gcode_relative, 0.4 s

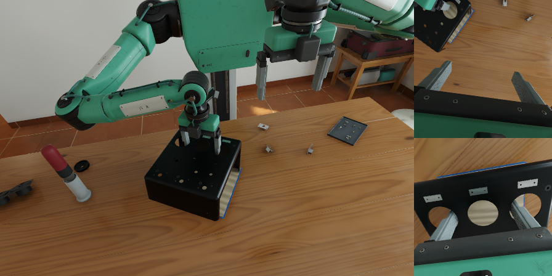R 452 -165 125, 0 0 -100, 50 86 0, 92. L 577 24 370, 0 0 -100, 0 100 0, 110. Camera 964 -194 624, -74 7 -67, 16 98 -8

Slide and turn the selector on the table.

T1 G91 G1 X0.9 Y-0.4 Z0.0 A0.0 B-0.4 C5.1 S106.2
